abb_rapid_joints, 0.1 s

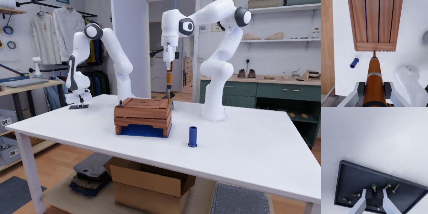R joints -39 23 -17 152 49 9 21, 212 -708 16, 0 0 -100, 84 -55 0, 8. L joints 41 -32 -8 144 -4 66 -40, 382 154 370, 2 -2 -100, -97 -23 -1, 31. Camera 1372 523 468, -88 -38 -29, -39 92 -1
T_ROB_R: MoveAbsJ [-39.1,22.8,-16.6,152.5,48.6,8.6,20.5], vmax, fine, tool0;
T_ROB_R: g_MoveTo 8.1;
T_ROB_L: MoveAbsJ [41.4,-32.3,-7.9,144.4,-4.1,66.1,-40.4], vmax, fine, tool0;
T_ROB_L: g_MoveTo 30.8;

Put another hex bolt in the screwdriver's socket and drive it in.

T_ROB_R: MoveAbsJ [-39.0,22.8,-16.5,152.5,48.7,8.6,20.6], vmax, fine, tool0;
T_ROB_R: g_MoveTo 9.1;
T_ROB_L: MoveAbsJ [41.4,-32.3,-7.9,144.4,-4.0,66.2,-40.4], vmax, fine, tool0;
T_ROB_L: g_MoveTo 0.0;
